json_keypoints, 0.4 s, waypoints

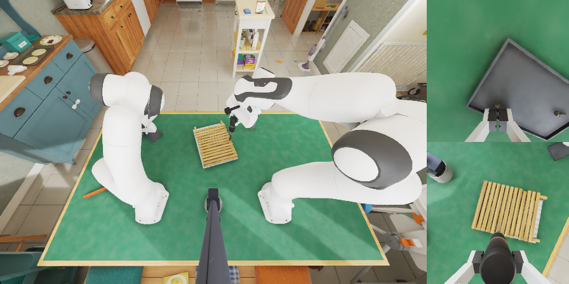R 403 -114 1038, -22 40 -89, 87 49 1, 36. L 493 506 779, 0 0 -100, -7 -100 0, 3. Head 0 60. Camera -93 0 1656, 50 0 -87, 0 -100 0
{"right": {"points": [429.9, -163.0, 1144.1, 378.6, -128.3, 1037.5, 427.4, -100.5, 1037.9]}, "left": {"points": [492.8, 506.2, 899.5, 491.9, 494.8, 779.5, 493.6, 518.0, 779.5]}, "head": [-0.001, 1.048]}

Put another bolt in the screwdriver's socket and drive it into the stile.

{"right": {"points": [430.2, -162.8, 1140.9, 383.2, -125.6, 1034.4, 423.5, -102.7, 1034.7]}, "left": {"points": [502.2, 505.5, 899.2, 501.2, 492.4, 779.2, 503.2, 519.0, 779.2]}, "head": [-0.002, 1.049]}
